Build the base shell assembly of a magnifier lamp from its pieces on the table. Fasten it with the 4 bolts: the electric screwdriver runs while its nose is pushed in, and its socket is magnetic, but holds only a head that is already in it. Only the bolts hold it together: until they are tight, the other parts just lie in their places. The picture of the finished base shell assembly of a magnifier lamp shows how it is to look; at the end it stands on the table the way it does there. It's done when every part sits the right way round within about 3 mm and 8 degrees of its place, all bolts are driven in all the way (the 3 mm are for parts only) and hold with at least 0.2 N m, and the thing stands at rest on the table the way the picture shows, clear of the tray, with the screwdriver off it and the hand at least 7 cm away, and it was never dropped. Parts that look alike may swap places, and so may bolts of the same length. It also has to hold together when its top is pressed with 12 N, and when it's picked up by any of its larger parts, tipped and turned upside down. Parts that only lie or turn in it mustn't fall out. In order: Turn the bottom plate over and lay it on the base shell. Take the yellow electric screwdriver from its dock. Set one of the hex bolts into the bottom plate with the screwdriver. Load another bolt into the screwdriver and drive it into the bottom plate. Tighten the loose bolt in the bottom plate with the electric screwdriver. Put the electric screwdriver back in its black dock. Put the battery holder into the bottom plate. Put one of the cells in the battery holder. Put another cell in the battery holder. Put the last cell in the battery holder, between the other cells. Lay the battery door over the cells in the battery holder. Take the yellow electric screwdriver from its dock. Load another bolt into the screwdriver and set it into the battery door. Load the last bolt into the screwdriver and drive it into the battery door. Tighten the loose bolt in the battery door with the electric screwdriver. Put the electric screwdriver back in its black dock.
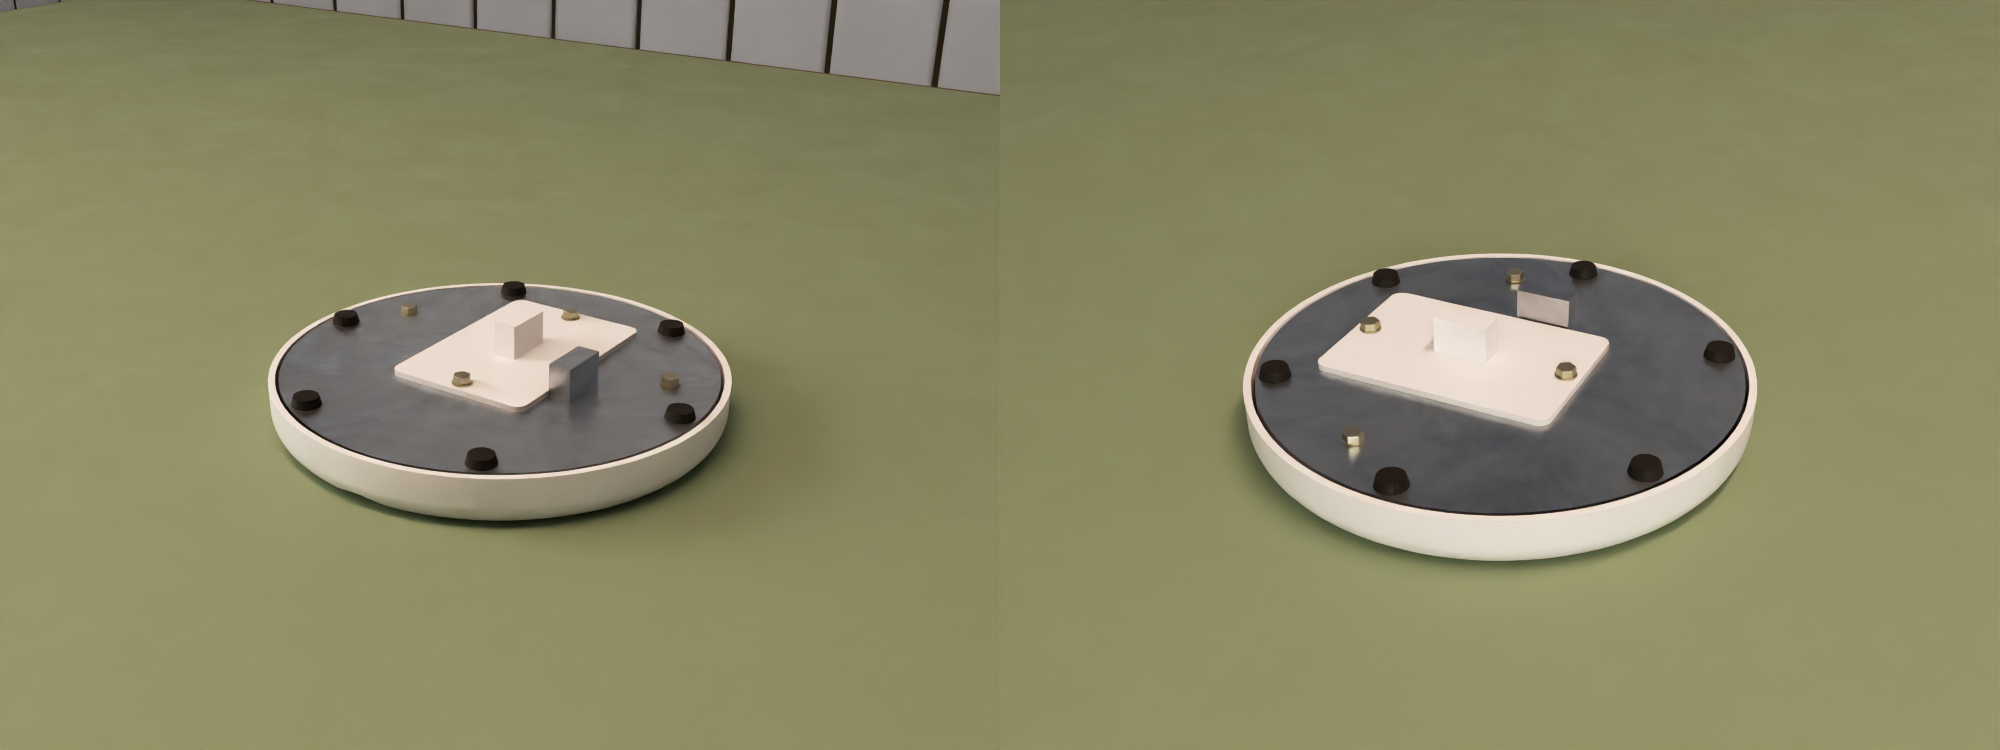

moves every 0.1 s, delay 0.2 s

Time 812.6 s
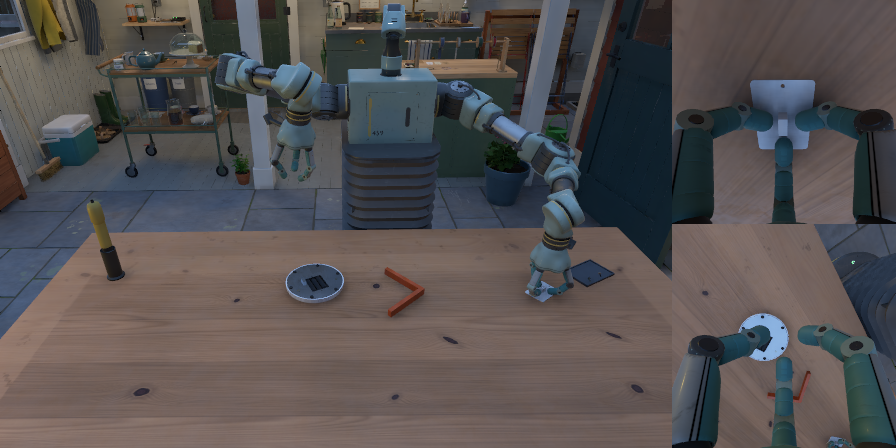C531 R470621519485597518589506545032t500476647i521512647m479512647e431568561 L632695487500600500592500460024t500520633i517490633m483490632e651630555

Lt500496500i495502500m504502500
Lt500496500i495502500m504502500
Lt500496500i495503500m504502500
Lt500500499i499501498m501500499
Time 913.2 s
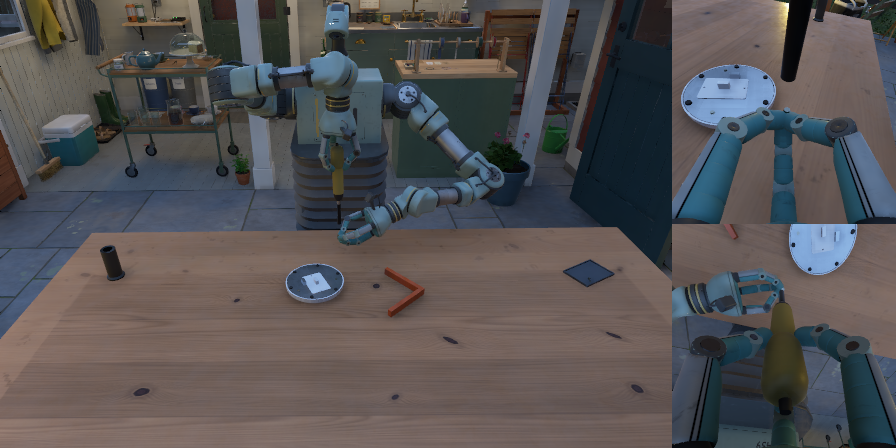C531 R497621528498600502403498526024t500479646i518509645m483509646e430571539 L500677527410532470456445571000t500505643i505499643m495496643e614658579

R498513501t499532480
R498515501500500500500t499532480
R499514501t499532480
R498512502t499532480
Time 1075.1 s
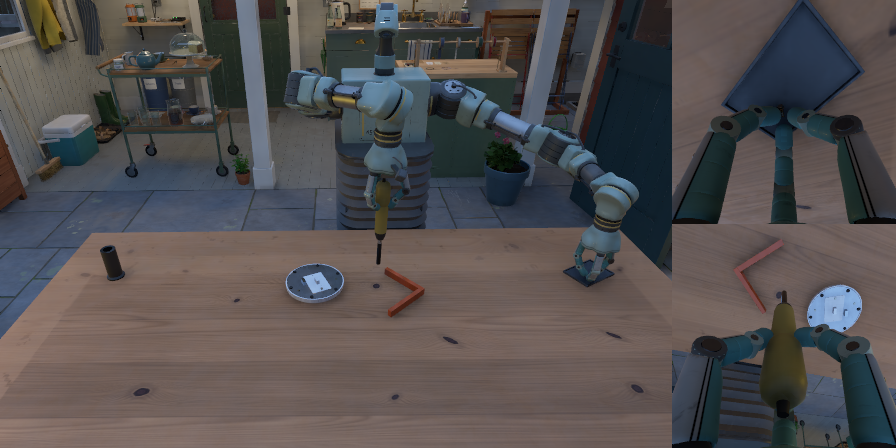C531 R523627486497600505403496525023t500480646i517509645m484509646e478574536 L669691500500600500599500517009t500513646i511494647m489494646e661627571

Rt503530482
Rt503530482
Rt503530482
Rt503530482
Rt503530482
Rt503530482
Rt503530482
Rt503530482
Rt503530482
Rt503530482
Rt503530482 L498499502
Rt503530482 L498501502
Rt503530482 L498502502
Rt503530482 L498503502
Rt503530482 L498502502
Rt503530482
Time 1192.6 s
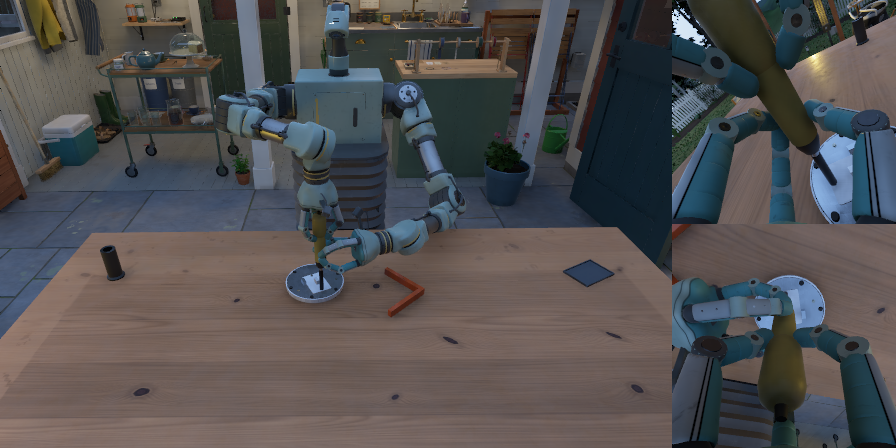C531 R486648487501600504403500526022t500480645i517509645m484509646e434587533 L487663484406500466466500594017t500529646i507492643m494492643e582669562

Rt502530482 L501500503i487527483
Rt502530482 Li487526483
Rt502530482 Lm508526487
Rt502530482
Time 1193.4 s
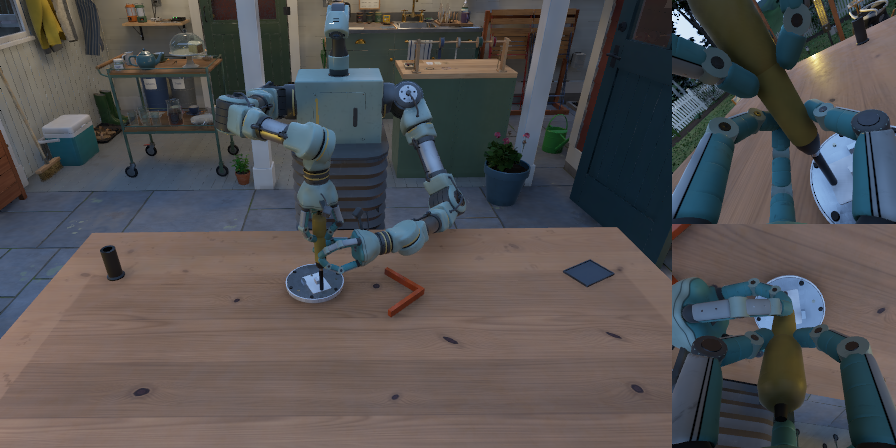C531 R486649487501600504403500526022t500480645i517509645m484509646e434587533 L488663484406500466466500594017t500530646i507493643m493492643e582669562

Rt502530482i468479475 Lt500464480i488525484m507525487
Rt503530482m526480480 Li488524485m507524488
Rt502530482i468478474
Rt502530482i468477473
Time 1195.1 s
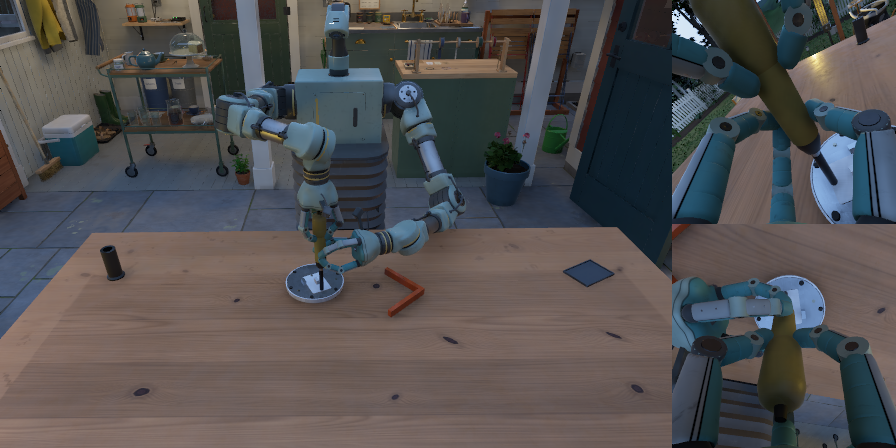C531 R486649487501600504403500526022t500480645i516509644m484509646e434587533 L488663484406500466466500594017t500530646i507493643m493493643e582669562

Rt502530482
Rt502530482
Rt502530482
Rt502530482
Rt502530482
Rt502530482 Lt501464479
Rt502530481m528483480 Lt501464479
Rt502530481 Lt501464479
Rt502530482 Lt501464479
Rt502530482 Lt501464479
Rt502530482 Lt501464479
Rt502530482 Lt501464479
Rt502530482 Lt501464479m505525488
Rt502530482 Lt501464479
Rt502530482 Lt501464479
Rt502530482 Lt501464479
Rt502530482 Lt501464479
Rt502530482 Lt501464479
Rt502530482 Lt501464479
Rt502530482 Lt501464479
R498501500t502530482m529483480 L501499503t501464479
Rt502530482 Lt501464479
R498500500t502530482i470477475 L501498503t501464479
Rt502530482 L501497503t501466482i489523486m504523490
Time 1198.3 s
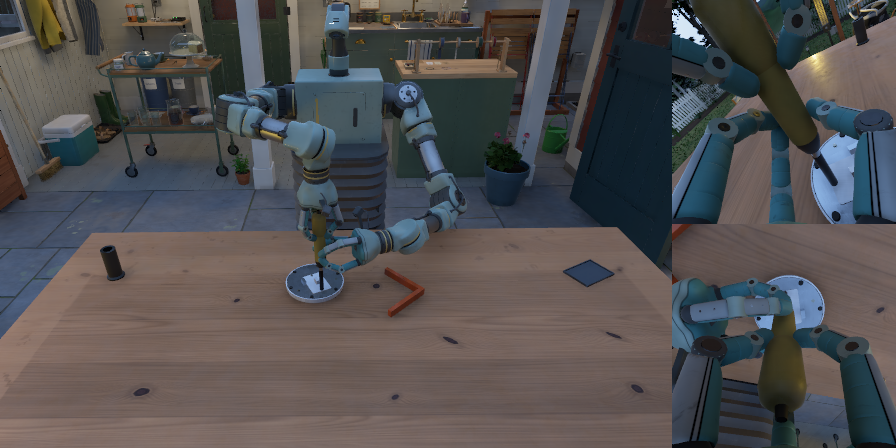C531 R486648487501600504403499526022t500480645i516509644m484509646e434587533 L488662484406500466466500594022t500533646i508491644m492491644e583668562

R499498501500497500500t502530481 L524498511t500510500i527489501m473489502
R499498501500502500500t502530481 L529498512500500499500t500505500i523490501m476491501
R500498501500507500500t502530481i470477475e503506498 L530499511502500495500t500498500i509496501m491497501
R499498501500509500500t502530481 L527501510504500489500t500495500i500500501m500500501
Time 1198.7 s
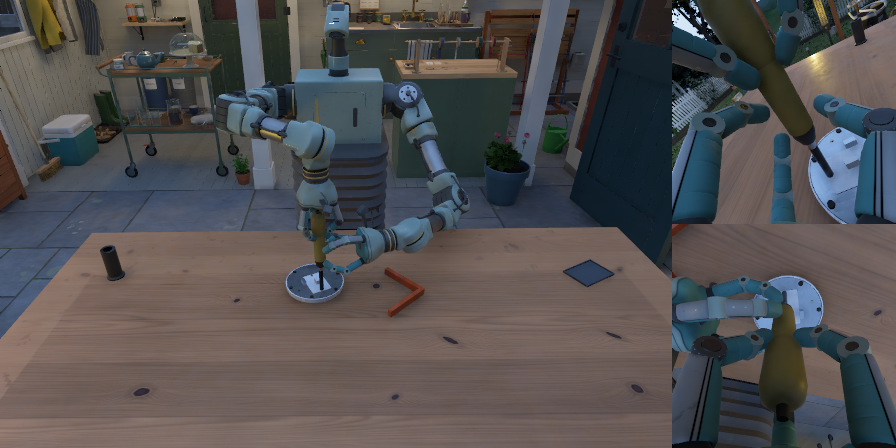C531 R486648487500600504403499523022t500480645i517509645m484509646e434586533 L490662486406500466466500594042t500540646i519487645m481487645e586669564

R499497502500505500500t502530482i470477476 L520502509507501479500t500495500
R499497502500499500500t502530482 L514503508510501470500m503501500e536441473
R499497502500493500500t502530481i469477475 L512503508513501463500t500497499i496502499m504503499
R499497502500491500500t502530481i468477474 L514503507514500460500t500488497i485509495m515509495
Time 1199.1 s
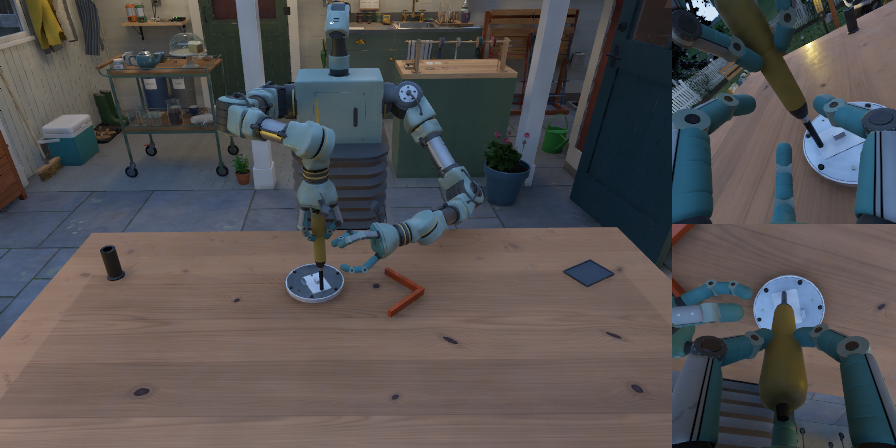C531 R486648487501600504405499530022t500480645i517509645m484510646e434588533 L501663489406511466466500594061t500539646i533481646m467481647e597663566

R499496502500495500500t502530481 L520501508515499459500t500479493i474515489m526515489
R500496502500501500500t502530481 L525499508515499459500t500477492i472516487m528516486
R500496502500507500500t502530481 L528498510514499459500t500477490i474515485m526515484
R499496501500509500500t502530481 L527498510514499461500t500484494i484510491m516509491
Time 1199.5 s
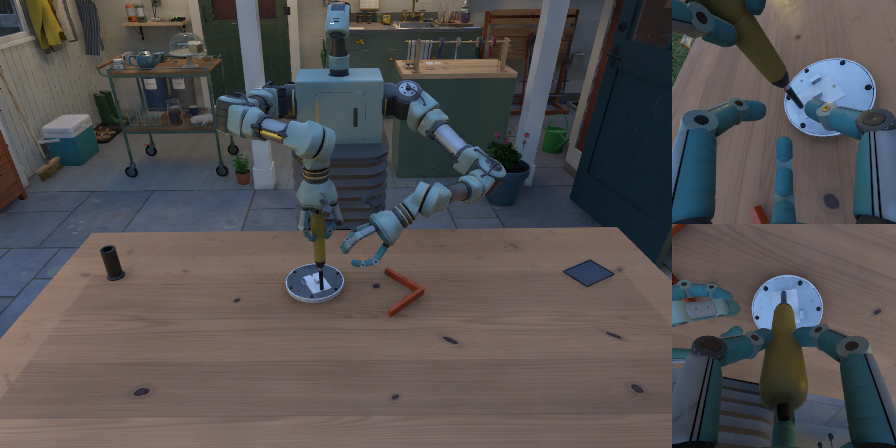C531 R485648487500600505403499522022t500480645i517509645m484510646e434587533 L506666492420554472467500594032t500527643i519489642m481489642e605639554

R499495502500505500500t502530481m528481479 L524498510512500465500t500489497i486507494m514506494
R499495502500499499500t502530481 L520498508511500470500t500487495i483508490m517508491
R499495502500493499500t502530481 L513498506507500480500t500511507i513490510m487490510
R499496502500491500500t502530482 Li513490509
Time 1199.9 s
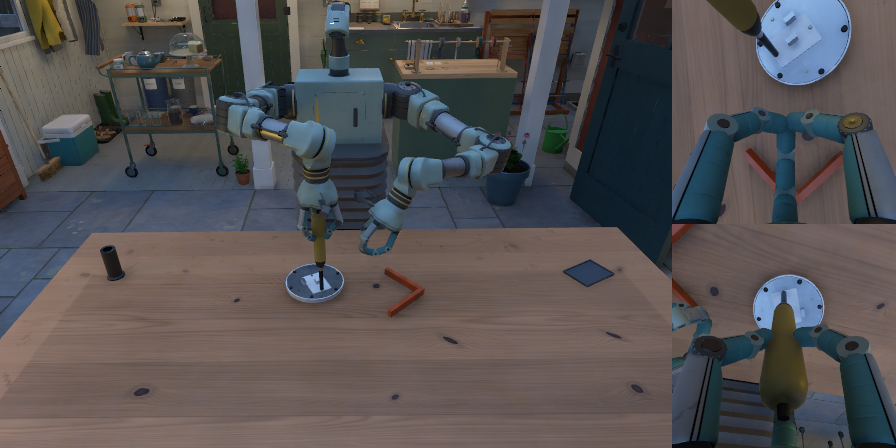C531 R486648487500600505404499529022t500480645i517509645m484510646e434587533 L515667494448583481466500594000t500510639i506499636m495499636e602618545

R499497502500494500500t502530481i468477473
R501496502500499500500t502530481
R500495501500503500500t502530481
R500495501500504500500t502530481
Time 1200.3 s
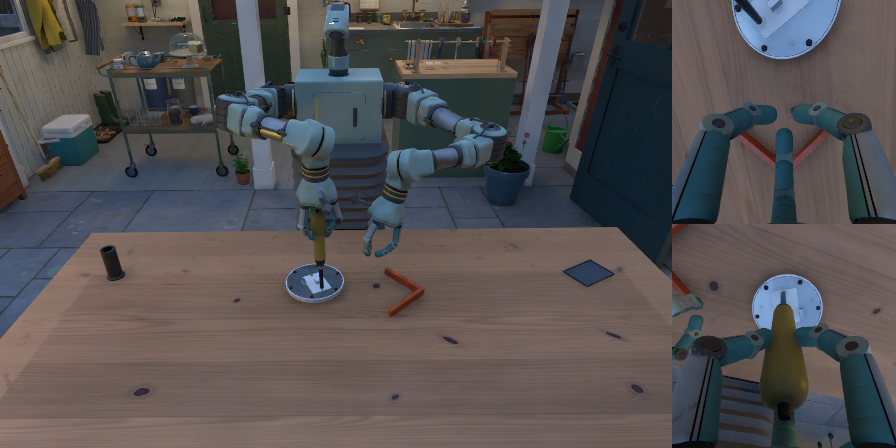C531 R485647487500600505403499523022t500480645i517509645m484509646e434586533 L519667496468594488466500594019t500519645i515492645m486492645e598611542

Rt502530481
R499497502500502500500t502530481
Rt502530481
Rt502530481
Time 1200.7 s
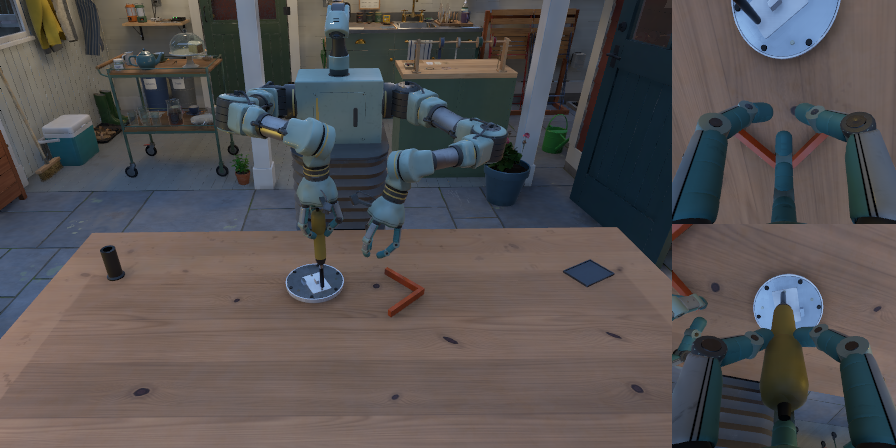C531 R486646487500600505403499525022t500480645i517509645m484509646e434586533 L520667496468594488466500594026t500521646i518490647m482490646e598611541

Rt502530481i467478473
Rt502530481m527481479
Rt502530481
Rt502530481i467477472
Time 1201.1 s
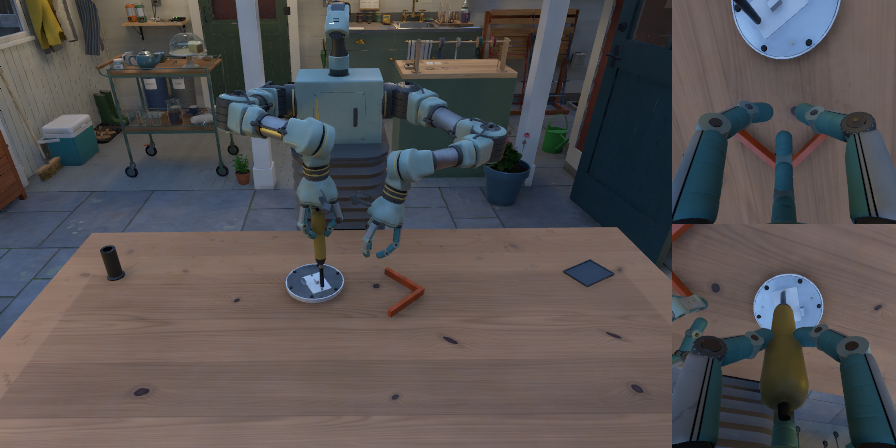C531 R486646487500600505404499526022t500480645i517509645m484509646e434586533 L519667496468594488466500594026t500521646i518490647m482490646e598611541

Rt502530482
Rt502530481
Rt502530481
Rt502530481
Rt502530481
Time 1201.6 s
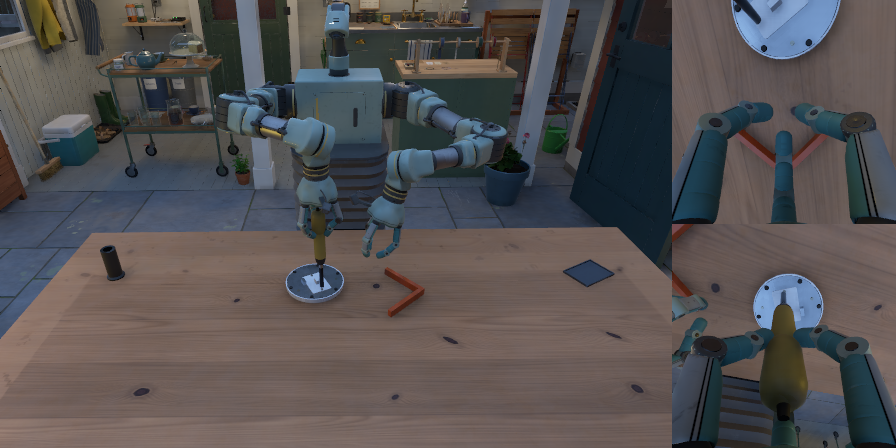C531 R486646487500600505404499526022t500480645i517509645m484509646e434586533 L519667496468594488466500594026t500521646i518490647m482490646e598611541

Rt502530481
Rt502530481
Rt502530481
Rt502530481
Rt502530481
Rt502530481m528482479
Rt502530481
Rt502530482
Rt502530482
Rt502530482
Rt502530481
Rt502530481
Rt502530482
Rt502530482
Rt502530482
Rt502530481i468476472
Rt502530481
Rt502530482m528483480
Rt502530482
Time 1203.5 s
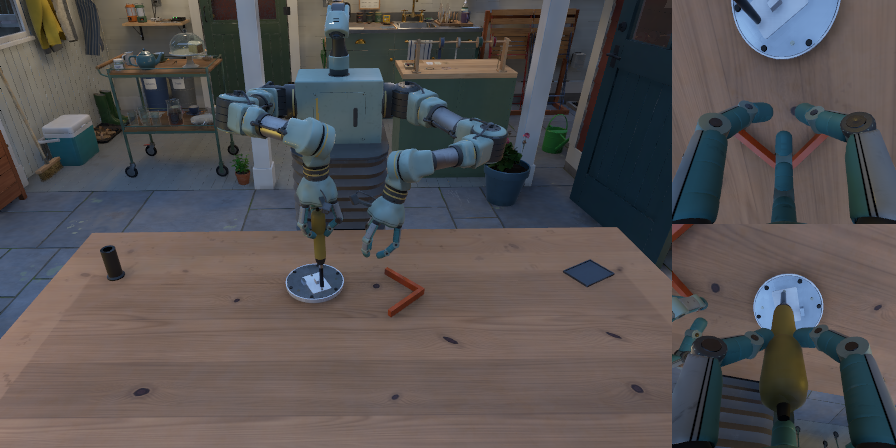C531 R486646487500600505404499526022t500480645i517509645m484509646e434586533 L519667496468594488466500594026t500521646i518490647m482490646e598611541

Rt502530482i468477473
Rt502530482
Rt502530481
Rt502530482
Rt502530482
Rt502530482
Rt502530482
Rt502530482
Rt502530482
Rt502530482
Rt502530482
Rt502530482
Rt502530482
Rt502530482m528482480
Rt502530482
Rt502530482
Rt502530482
Rt502530482
Rt502530482
Rt502530482
Rt502530482
Rt502530482
Rt502530482
Rt502530482
Rt502530482
Rt502530482
Rt502530482
Rt502530482
Rt502530482
Rt502530482
Rt502530482
Rt502530482
Rt502530482
Rt502530482
Rt502530482
Rt502530482
Rt502530482
Rt502530482
Rt502530482
Rt502530482
Rt502530482
Rt502530482
Rt502530482
Rt502530482
Rt502530482
Rt502530482i467477472
Rt502530482
Rt502530482
Rt502530482i468477473
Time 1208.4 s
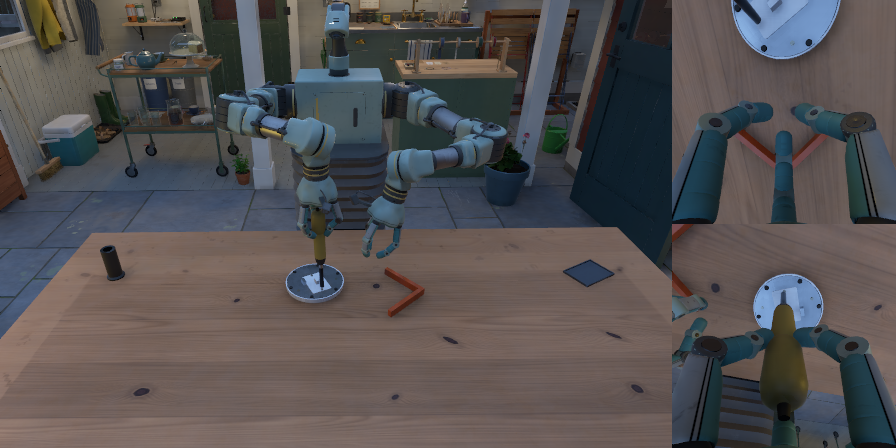C531 R486646487500600505404499526022t500480645i517509645m484509646e434586533 L519667496468594488466500594026t500521646i518490647m482490646e598611541

Rt502530482
Rt502530482
Rt502530482i467477472
Rt502530482
Rt502530482
Rt502530482
Rt502530482
Rt502530482
Rt502530482
Rt502530482
Rt502529482
Rt502529482
Rt502530482
Rt502530482
Rt502530482
Rt502529482
Rt502529482
Rt502530482
Rt502530482
Rt502529482
R499496502t502529482 L500497501
R499493502t502529482 L500494501
R497485502499500500500t502530482 L503490503
R495476503t502529482 L509487506
R489464503498500500500t502529482 L519486511
R482455505497500500500t502529482 L530486516
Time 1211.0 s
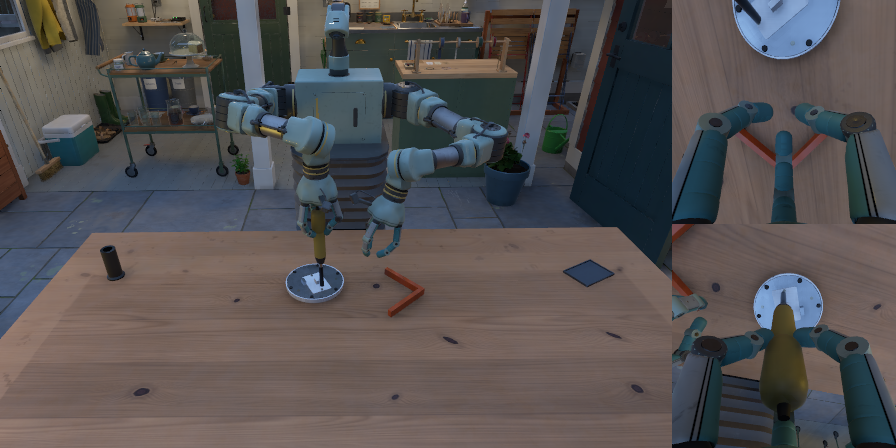C531 R485645487500600505404499526022t500480645i517509645m484509646e434585533 L520666496468594488466500594026t500521646i518490647m482490646e598610542

R472452507497500500500t502529482 L542489521
R463455509497500500500t502529482 L553493525
R453464512t502529482 L560497528
R444475513t502529482 L564499529
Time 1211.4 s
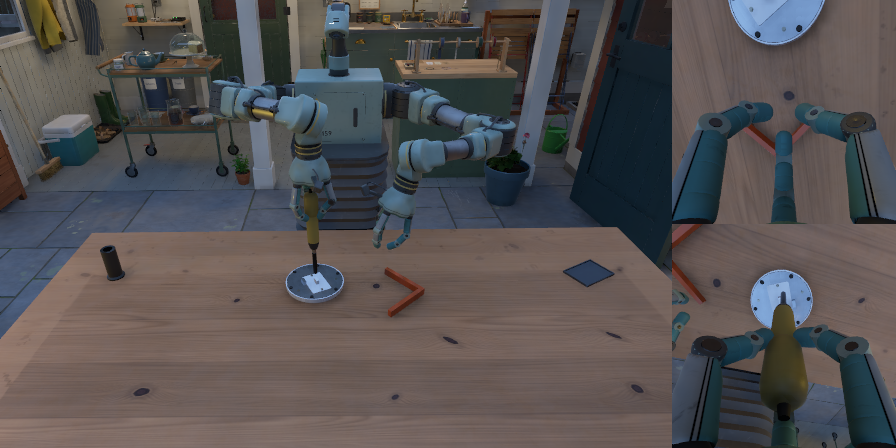C531 R481632488500600502404500526022t500480645i517509645m484509646e430577536 L528662500468594488466501594026t500521646i518490647m482490646e606608546

R436484515t502529482 L564500530
R430491514t502529482 L562500531
R428494515t502529482 L557499530
R427496515t502529482 L550498527
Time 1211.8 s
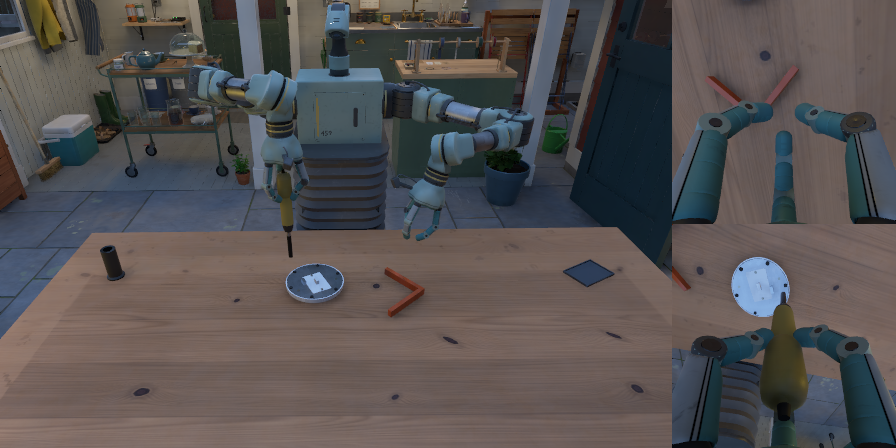C531 R466623491500600500404500526022t500480645i517509645m484509646e415571542 L546661508468594488466501594026t500521646i518490647m482490646e623607561

R427497516t502529482 L540497521
R427498515501500500500t502529482 L529497515
R426499515t502529482 L517498509
R425499514t502530482 L508498505
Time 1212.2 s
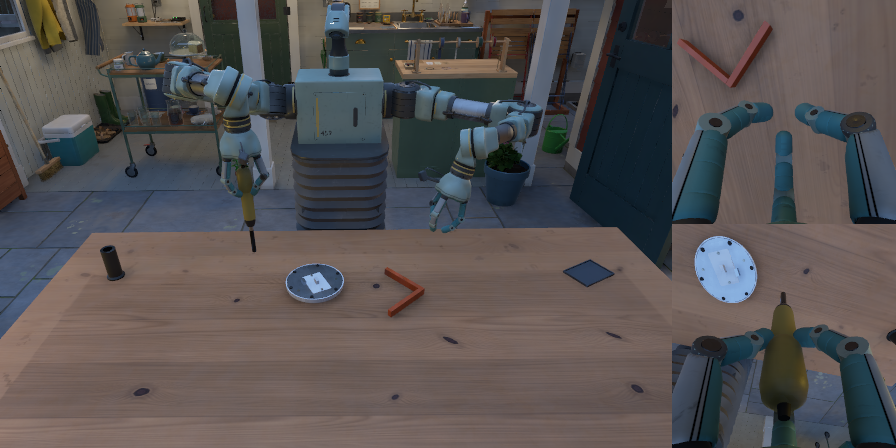C531 R443622495500600500404500526022t500480645i517509645m484509646e397571552 L565661517468594488466501594026t500521646i518490647m482490646e634607577

R424499514501500501500t502529482
R424498514t502529482
R424498515501500501500t502529482 L500499501
R426498514t502530482
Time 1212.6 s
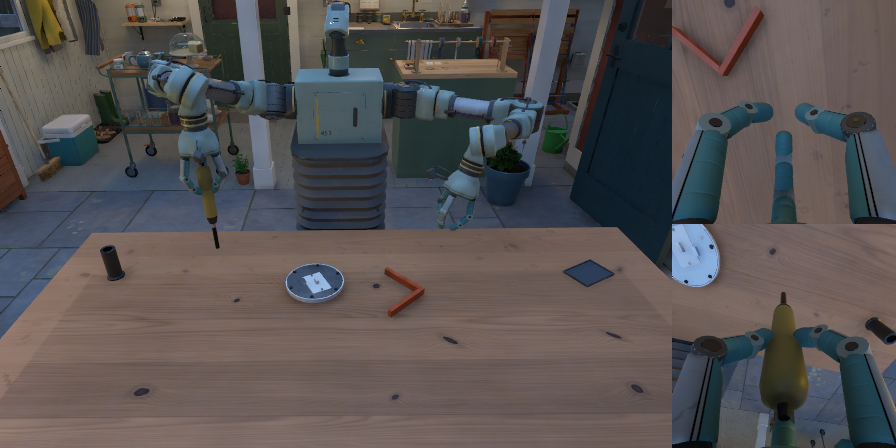C531 R415622500500600501403500526022t500480645i517509645m484509646e384572563 L571661520468594488466500594026t500521646i518490647m482490646e636606581

R427497513t502529482
R430497513t502529482
R430497513501500501500t502529482
R430498514t502530482
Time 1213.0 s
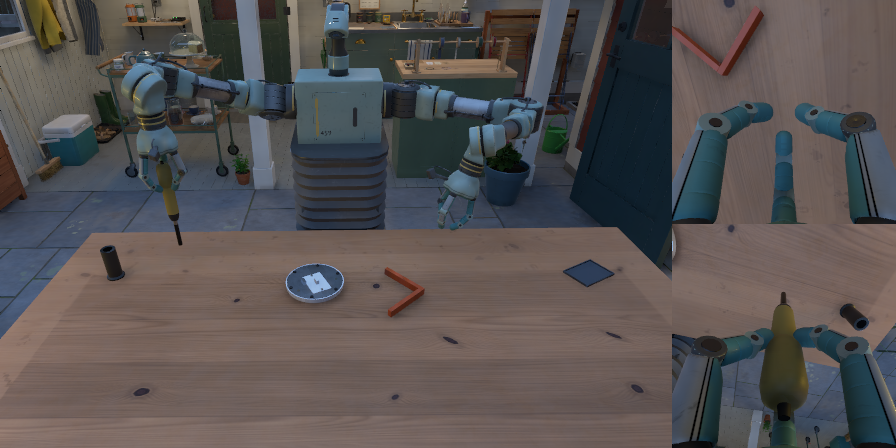C531 R389622505500600502403499526022t500480645i517509645m484509646e375573572 L571661520468594488466500594026t500521646i518490647m482490646e636606581

R434498513t502530482
R440499512t502529482
R452499510t502529482
R465498508t502529482
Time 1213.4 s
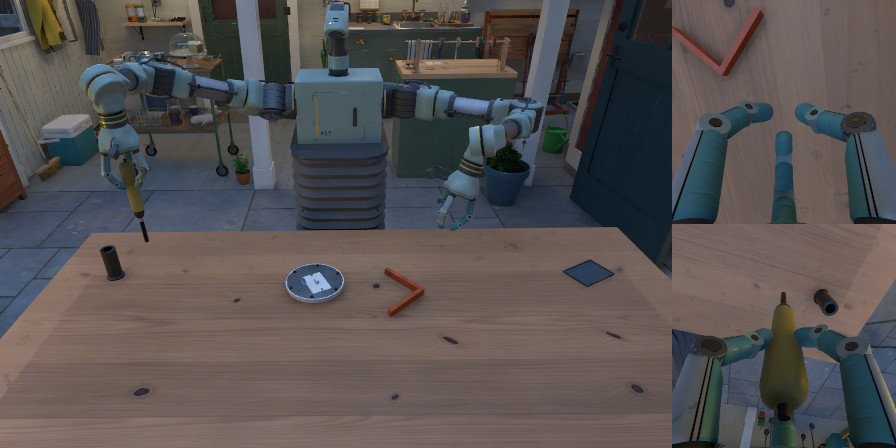C531 R366622508500600503403499526022t500480645i517509645m484509646e372574577 L571661520468594488466500594026t500521646i518490647m482490646e636606581

R480497505t502530482
R491497503t502530482i467477471
Rt502529482
Rt502529482i467477472
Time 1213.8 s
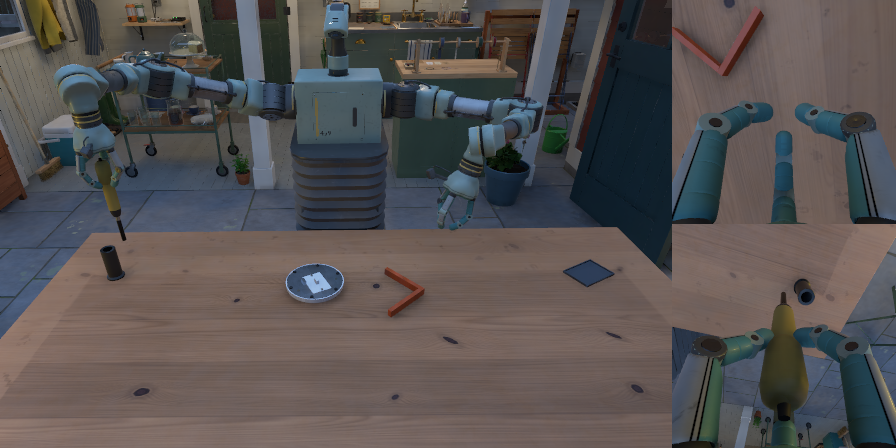C531 R352623511500600503403499526022t500480645i517509645m484509646e372575577 L571661520468594488466500594026t500521646i518490647m482490646e636606581

Rt502529482
Rt502529482i467477471
Rt502529482
Rt502529482 B500499500
Rt502529482 B500491500
Rt502529482 B499478501
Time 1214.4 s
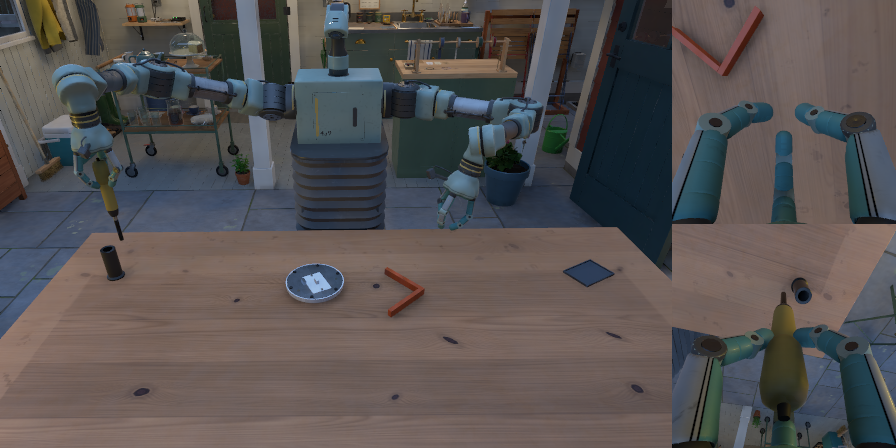C531 R351623511499600503403498526022t500480645i517509645m484509646e372575576 L571661520468594488466500594026t500521646i518490647m482490646e636606581

Rt502529482 B499467501
Rt502529482 B499466501
Rt502529482 B500477500
Rt502529482
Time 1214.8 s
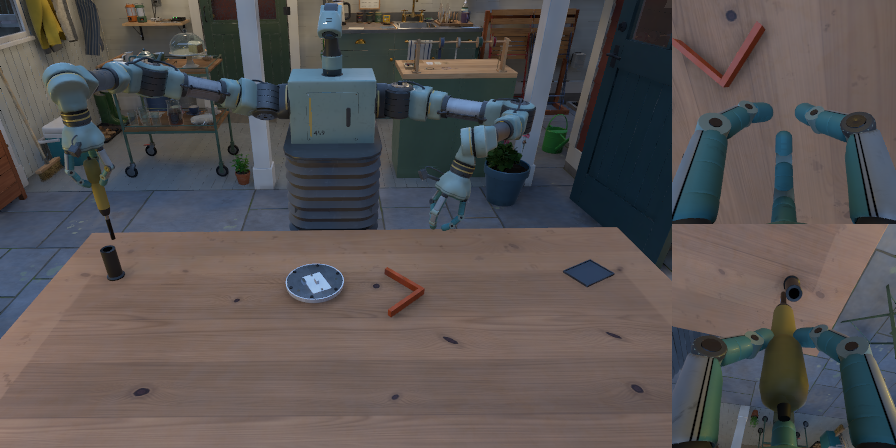C531 R343622511499600503403498526022t500480645i517509645m484509646e365575576 L563661521468594488466500594026t500521646i518490647m482490646e629606582

Rt502530482
Rt502530482
Rt502529482
Rt502529482
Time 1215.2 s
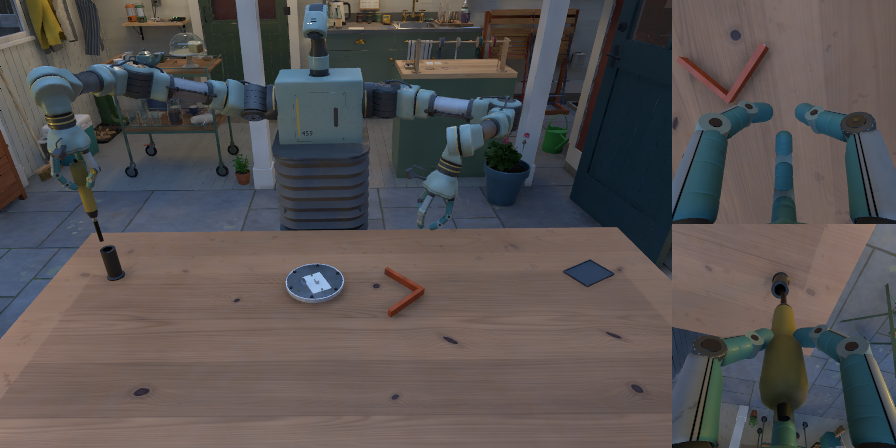C531 R338622511499600503403498526022t500480645i517509645m484509646e359574577 L559661520468594488466500594026t500521646i518490647m482490646e623607582

Rt502529482
Rt502529482
Rt502529482
Rt502529482
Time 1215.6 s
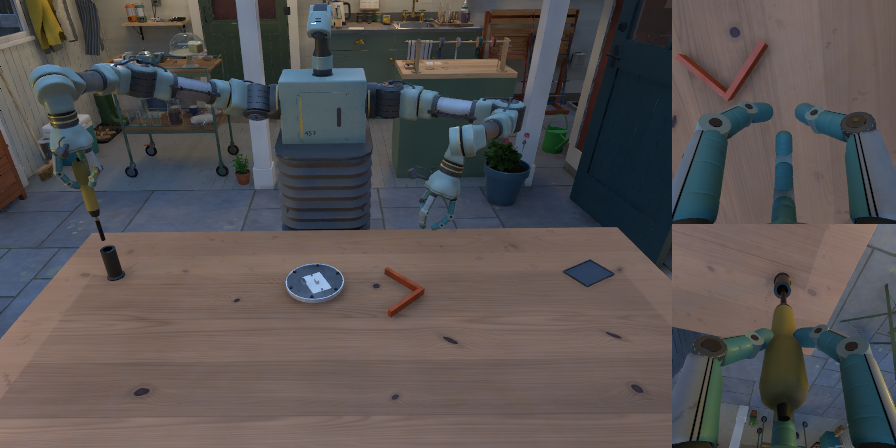C531 R338623511499600503403498526022t500480645i517509645m484509646e359575576 L558661520468594488466500594026t500521646i518490647m482490646e623606582

Rt502529482
Rt502529482
Rt502529482
Rt502529482
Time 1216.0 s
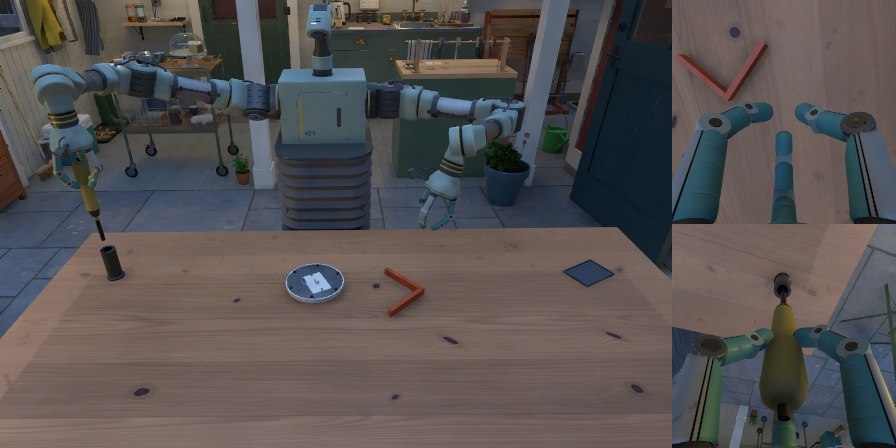C531 R339622511499600503403498526022t500480645i517509645m484509646e359575576 L559661520468594488466500594026t500521646i518490647m482490646e623606582

Rt502529482
Rt502529482
Rt502529482
Rt502529482
Rt502529482
Rt502529482m528483480
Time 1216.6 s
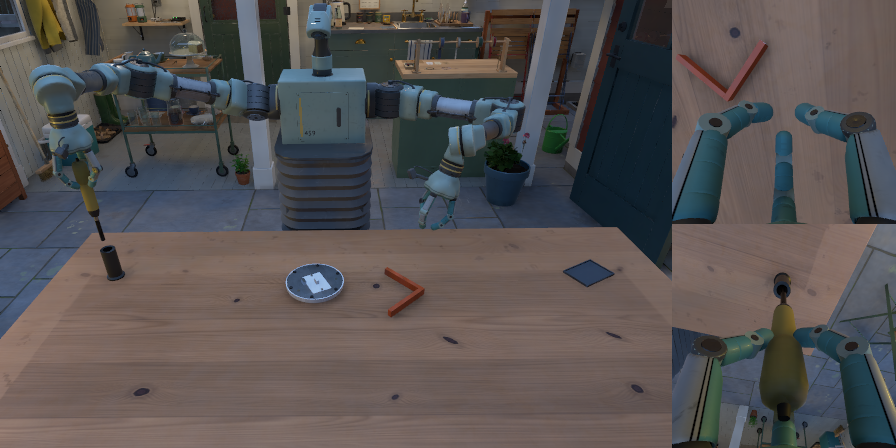C531 R338623511499600503403498526022t500480645i517509645m484509646e359575576 L559661520468594488466500594026t500521646i518490647m482490646e623606582

Rt502529482
Rt502529482
Rt502529482
Rt502529482
Rt502529482
Rt502529482
Rt502529482
Rt502529482
Rt502529482
Rt502529482
Rt502529482
Rt502529482i467476471
Rt502529483
Rt502529482
R502499502t502529482
R502501502t502529482
R503506502t502529482
R503509502t502529482e496512499
R503513502t502529482
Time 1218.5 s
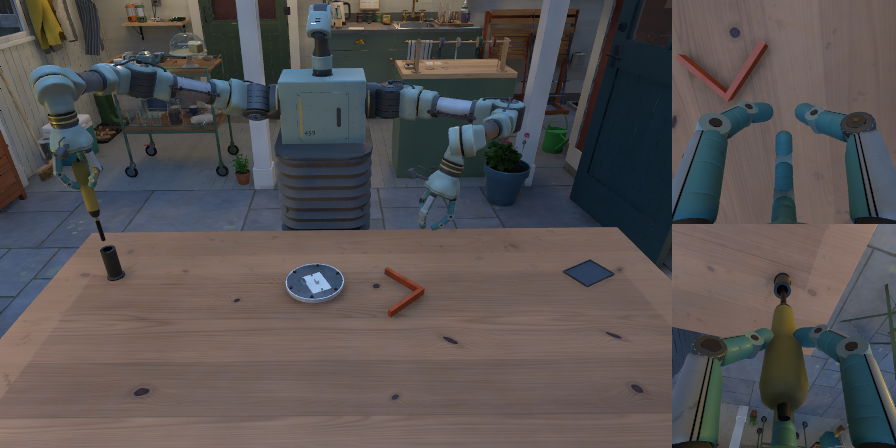C531 R339623511499600503403498526022t500480645i517509645m484509646e359575577 L559661520468594488466500594026t500521646i518490647m482490646e623606582

R502514502t502529482
R501516502t502529482
R501516502t502529483
R501520502t502529483
